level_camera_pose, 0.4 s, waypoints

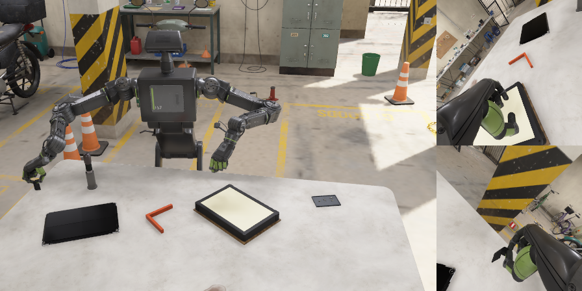R -825 1029 1580, -10 100 -2, -99 -10 -8, 0, tips 19 41 106, 19 53 107, 7 45 63, -10 43 56, -22 42 51. L -5 995 1620, 0 100 0, 65 0 76, 17, tips 17 -24 107, 17 -69 107, 6 -44 74, -10 -40 66, -21 -39 60. Base. Camera 1147, 0 47 88, 100 1 0
R294757645490600498401490492000t500500500i500500500m500500500r500500500l500500500 L499749655500600500565500576017t500500500i500500500m500500500r500500500l500500500 B500500500

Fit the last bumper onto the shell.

R294757645491600497401491491001t501505498i501496498m500499501 Lt500499500i500501501r500499499l500500499 B538611581
